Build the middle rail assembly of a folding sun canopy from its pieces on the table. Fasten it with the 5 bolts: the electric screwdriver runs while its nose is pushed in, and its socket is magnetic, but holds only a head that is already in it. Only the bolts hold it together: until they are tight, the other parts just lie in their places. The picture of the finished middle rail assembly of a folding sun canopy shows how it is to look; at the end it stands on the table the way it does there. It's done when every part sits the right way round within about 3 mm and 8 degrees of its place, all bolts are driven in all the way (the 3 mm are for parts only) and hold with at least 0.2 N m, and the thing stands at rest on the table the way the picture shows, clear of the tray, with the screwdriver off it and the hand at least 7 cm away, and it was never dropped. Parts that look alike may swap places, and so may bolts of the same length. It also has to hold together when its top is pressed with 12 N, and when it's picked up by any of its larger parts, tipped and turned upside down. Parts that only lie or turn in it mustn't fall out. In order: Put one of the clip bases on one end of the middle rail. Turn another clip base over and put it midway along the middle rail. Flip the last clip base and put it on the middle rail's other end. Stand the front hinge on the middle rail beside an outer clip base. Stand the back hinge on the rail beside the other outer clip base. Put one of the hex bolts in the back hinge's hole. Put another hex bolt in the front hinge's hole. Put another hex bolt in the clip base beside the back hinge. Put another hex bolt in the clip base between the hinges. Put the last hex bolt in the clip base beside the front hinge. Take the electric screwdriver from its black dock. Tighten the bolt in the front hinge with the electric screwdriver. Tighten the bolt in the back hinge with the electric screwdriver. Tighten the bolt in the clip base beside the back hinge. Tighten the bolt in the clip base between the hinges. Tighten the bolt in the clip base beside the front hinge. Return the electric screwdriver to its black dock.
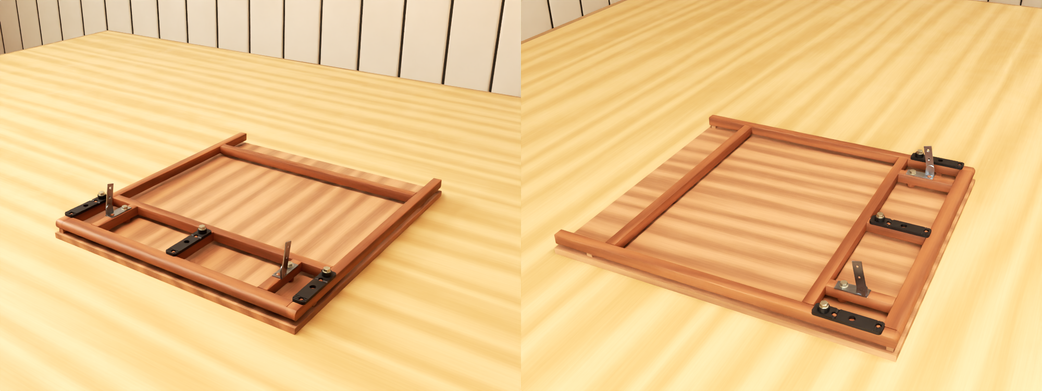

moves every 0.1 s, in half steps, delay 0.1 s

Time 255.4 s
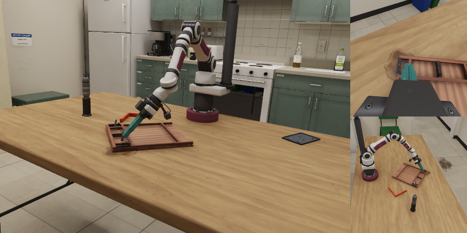C516 R458590504439577483468496595000

hold
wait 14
R500502500499500497500
R498504499
R498504499502500497500
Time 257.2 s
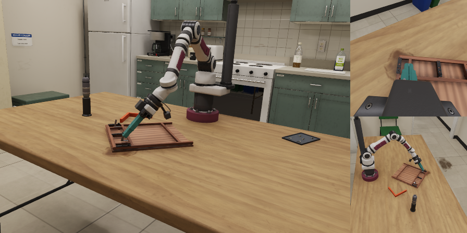C516 R458590504440578482468497595000

R500506500502500497500
hold
R500504500499500497500
R500506500
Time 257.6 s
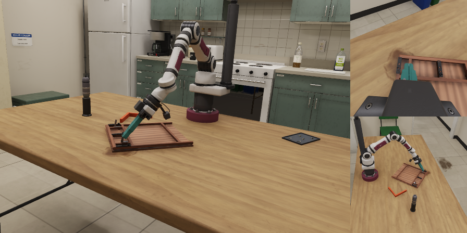C516 R458591504441579483468497595000

R500506500
R500506500
R500506500
R500506500
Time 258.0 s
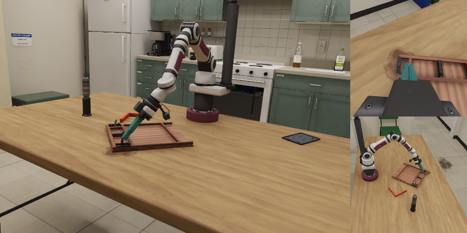C516 R458592504442580483468497595000

hold
hold
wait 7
R500506500501500498514
R500506500501500498513
